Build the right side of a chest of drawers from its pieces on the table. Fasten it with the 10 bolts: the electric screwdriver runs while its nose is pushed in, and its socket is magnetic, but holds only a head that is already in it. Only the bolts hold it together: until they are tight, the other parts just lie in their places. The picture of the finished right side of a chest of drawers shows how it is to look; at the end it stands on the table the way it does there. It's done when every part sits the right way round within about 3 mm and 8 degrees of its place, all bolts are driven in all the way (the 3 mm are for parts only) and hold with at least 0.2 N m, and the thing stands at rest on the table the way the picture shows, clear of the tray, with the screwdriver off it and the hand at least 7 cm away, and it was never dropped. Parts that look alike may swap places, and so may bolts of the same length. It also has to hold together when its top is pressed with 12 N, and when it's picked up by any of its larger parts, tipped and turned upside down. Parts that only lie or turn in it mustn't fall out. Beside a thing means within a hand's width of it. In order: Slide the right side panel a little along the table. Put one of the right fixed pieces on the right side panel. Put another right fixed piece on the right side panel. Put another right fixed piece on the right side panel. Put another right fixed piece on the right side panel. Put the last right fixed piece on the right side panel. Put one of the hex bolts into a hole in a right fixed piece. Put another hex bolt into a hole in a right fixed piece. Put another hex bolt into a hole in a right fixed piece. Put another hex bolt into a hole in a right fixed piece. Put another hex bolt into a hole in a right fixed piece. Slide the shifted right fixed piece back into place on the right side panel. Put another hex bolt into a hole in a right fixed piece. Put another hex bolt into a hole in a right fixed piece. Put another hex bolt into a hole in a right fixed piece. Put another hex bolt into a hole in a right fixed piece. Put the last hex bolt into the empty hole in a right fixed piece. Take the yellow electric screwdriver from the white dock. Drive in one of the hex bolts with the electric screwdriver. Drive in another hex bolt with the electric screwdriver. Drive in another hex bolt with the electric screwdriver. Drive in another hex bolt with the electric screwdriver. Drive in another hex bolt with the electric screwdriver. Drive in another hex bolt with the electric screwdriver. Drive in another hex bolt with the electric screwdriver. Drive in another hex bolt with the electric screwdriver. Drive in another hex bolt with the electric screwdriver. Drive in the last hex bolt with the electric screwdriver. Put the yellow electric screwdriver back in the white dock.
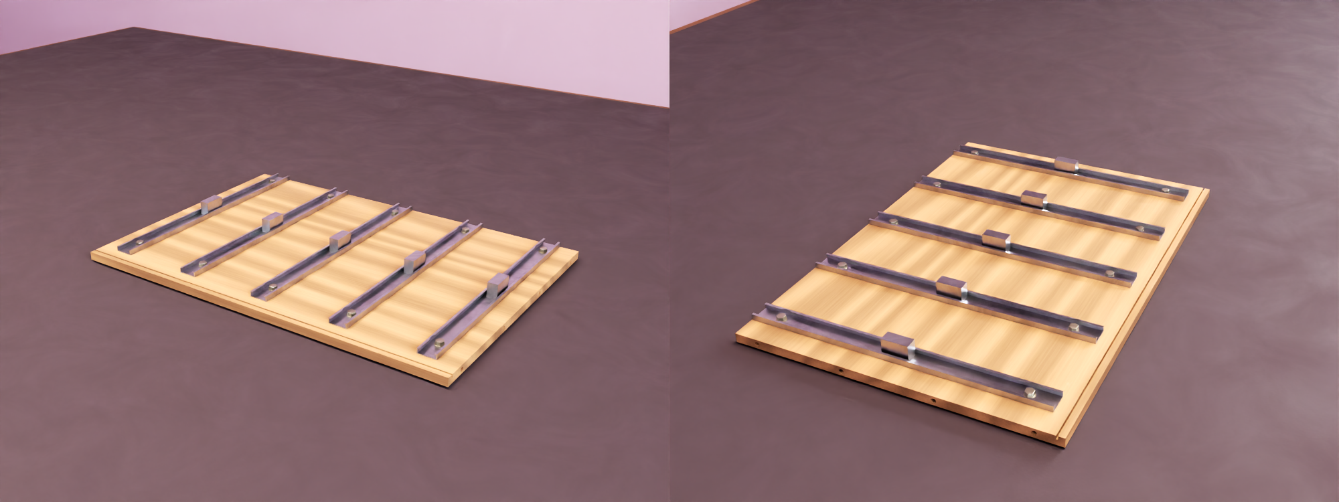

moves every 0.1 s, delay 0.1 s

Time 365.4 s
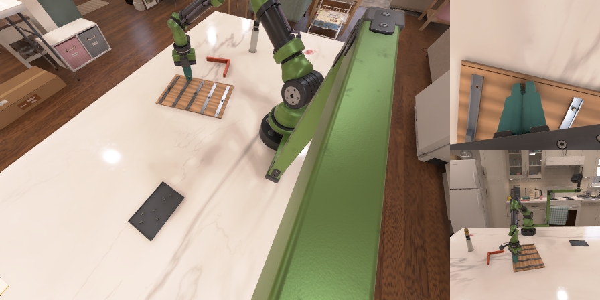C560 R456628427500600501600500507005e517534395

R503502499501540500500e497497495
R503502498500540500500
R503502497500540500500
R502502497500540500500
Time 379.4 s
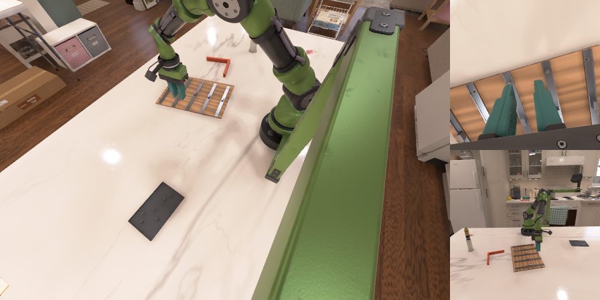C560 R454616379499600498405500532026e505520336

R504497478499456500500
R503498477499456500500e510492500
R503498477500455500500
R503498478500455499500
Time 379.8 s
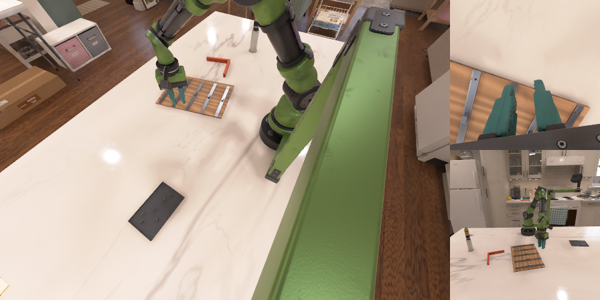C560 R455615368501600497409499460026e511515337

R502498480499456499500
R502499480499456499500
R501499480499456499500
R500499479499456498500
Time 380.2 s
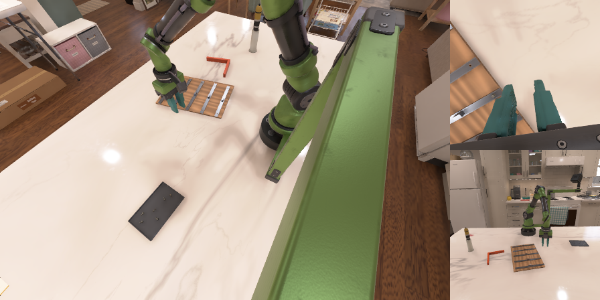C560 R456614359504600498453500412026e514513338

R499499478500456498500
R499499476500456498500
R499499475500456498500
R498500474500456498500
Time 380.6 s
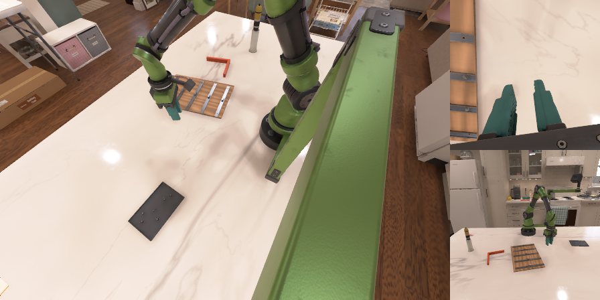C560 R456614351507600501508500400026e515512338

R497500473501456498500e499502491
R496500472502456498500
R495500469502456498500
R495500467503456498500
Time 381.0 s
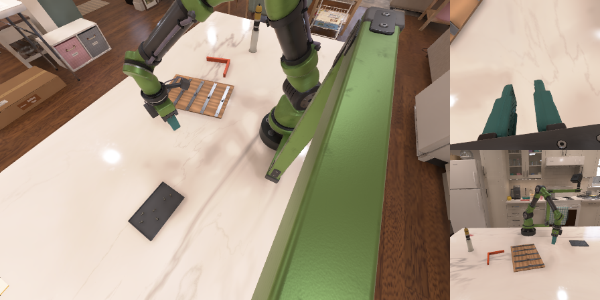C560 R455613340507599507567501426026e515513335

R496500465504456498500
R495501462504457498500
R494502459505457499500
R494504455506457500500
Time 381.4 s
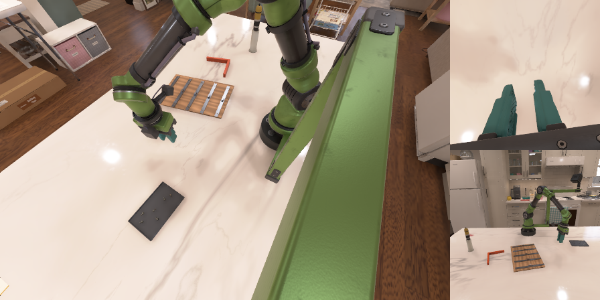C560 R453613325503599516598500482026e514514331

R493505452506458502500
R494506450506461503500e495508485
R494506448507464504500e491510489
R495507447508467505500e488513489
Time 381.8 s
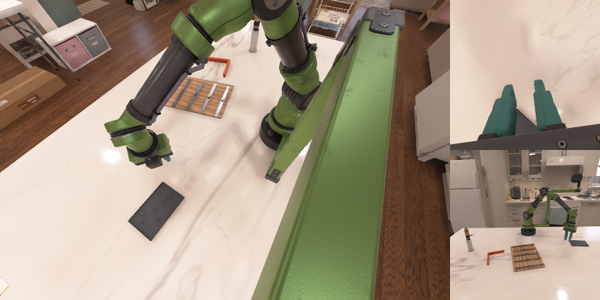C560 R450615305489597523591501542026e513517324

R496509447507471506500e488516486
R497510448506476507500e488518484
R497511450506480508500e487521482
R497510456505485508500e488522482
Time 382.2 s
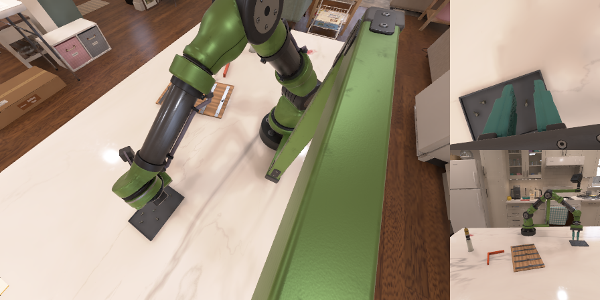C560 R448619282470592525564500577026e507524318

R498509466504490507500e491519484
R499508477502494505500
R500508487501496503500e495510495
R499505496
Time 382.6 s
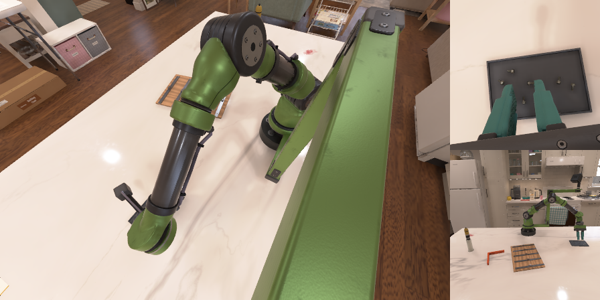C560 R447623266457587525550500587026e503533310

hold
hold
hold
R500500500
hold
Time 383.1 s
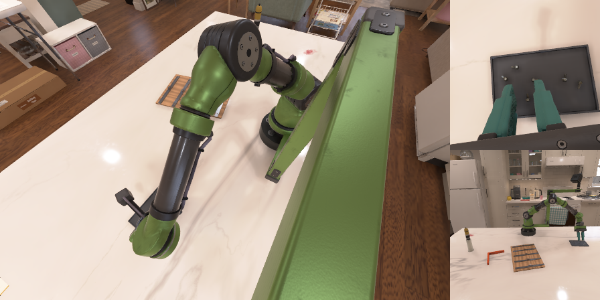C560 R447624266456587524549500587026e502533310

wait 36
R500500500500500500495
R500501500e497503502
R500502500500501500500
R500503500e495505502
R501504499
R501504500500501500495e495505502
